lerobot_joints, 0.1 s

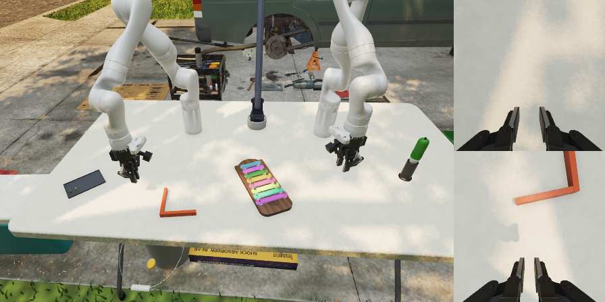R joints -19 36 0 100 -4 44 107, 512 -464 97, 3 4 -100, 100 -8 2, 15. L joints 23 26 30 120 -20 39 -95, 420 320 111, 0 0 -100, -91 -41 0, 30. Camera 1209 -29 790, -78 -9 -62, -9 100 -3
{"right_j1.pos": -18.7, "right_j2.pos": 35.6, "right_j3.pos": -0.3, "right_j4.pos": 99.6, "right_j5.pos": -3.5, "right_j6.pos": 44.2, "right_j7.pos": 106.6, "right_grip.pos": 17, "left_j1.pos": 23.5, "left_j2.pos": 25.5, "left_j3.pos": 29.6, "left_j4.pos": 119.9, "left_j5.pos": -20.0, "left_j6.pos": 39.2, "left_j7.pos": -94.6, "left_grip.pos": 35}

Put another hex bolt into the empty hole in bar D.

{"right_j1.pos": -17.4, "right_j2.pos": 37.5, "right_j3.pos": 5.1, "right_j4.pos": 95.9, "right_j5.pos": -0.3, "right_j6.pos": 45.6, "right_j7.pos": 100.5, "right_grip.pos": 16, "left_j1.pos": 23.4, "left_j2.pos": 25.5, "left_j3.pos": 29.5, "left_j4.pos": 119.9, "left_j5.pos": -20.0, "left_j6.pos": 39.2, "left_j7.pos": -94.6, "left_grip.pos": 35}
